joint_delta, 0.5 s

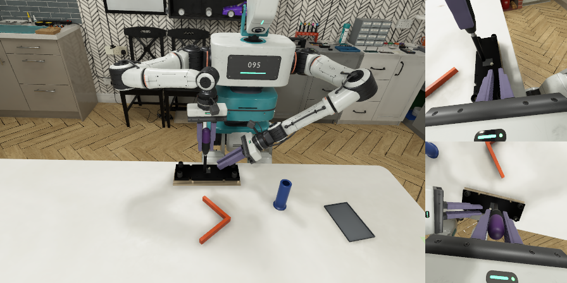R joints 90 50 -82 125 -86 97 70, 363 -183 168, 1 -1 -100, 9 -100 1, 31. L joints 97 15 -134 115 151 9 114, 327 -119 53, 0 -79 -61, -100 0 -1, 14. Torso joints 322. Base. Camera 1098 -203 718, -81 5 -58, 3 100 4

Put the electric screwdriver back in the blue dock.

R509500509497516509499490 L501499499500501501500500 B500500500
